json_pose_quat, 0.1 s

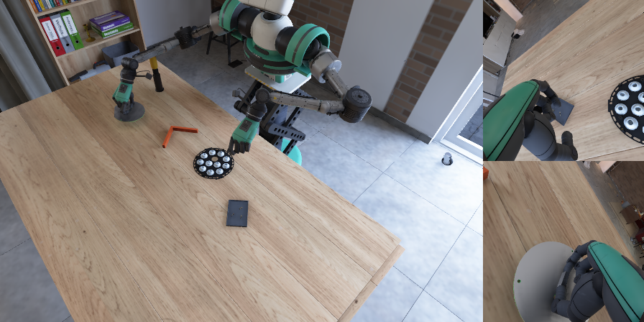R 628 -355 817, 5 -7 -100, 86 51 0, 11, tips 17 28 107, 18 65 107, 7 45 63, -10 43 56, -22 41 51. L 480 271 934, 1 0 -100, -99 -17 -1, 26, tips 16 -19 106, 16 -75 107, 6 -44 74, -10 -40 66, -21 -39 60. Base. Camera 1023 848 1774, -46 -48 -75, -73 68 1
{"right": {"position": [0.628, -0.355, 0.817], "rotation": [0.039, 0.493, 0.869, -0.020], "gripper": 0.011, "thumb": [0.017, 0.028, 0.107], "index": [0.018, 0.065, 0.107], "middle": [0.007, 0.045, 0.063], "ring": [-0.010, 0.043, 0.056], "little": [-0.022, 0.041, 0.051]}, "left": {"position": [0.480, 0.271, 0.934], "rotation": [0.003, -0.765, 0.644, -0.002], "gripper": 0.026, "thumb": [0.016, -0.019, 0.106], "index": [0.016, -0.075, 0.107], "middle": [0.006, -0.044, 0.074], "ring": [-0.010, -0.040, 0.066], "little": [-0.021, -0.039, 0.060]}, "base": [0.000, 0.000, 0.000]}

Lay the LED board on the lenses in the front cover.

{"right": {"position": [0.627, -0.356, 0.824], "rotation": [0.038, 0.493, 0.869, -0.020], "gripper": 0.000, "thumb": [0.018, 0.038, 0.103], "index": [0.020, 0.055, 0.104]}, "left": {"position": [0.480, 0.271, 0.933], "ring": [-0.010, -0.041, 0.065]}}
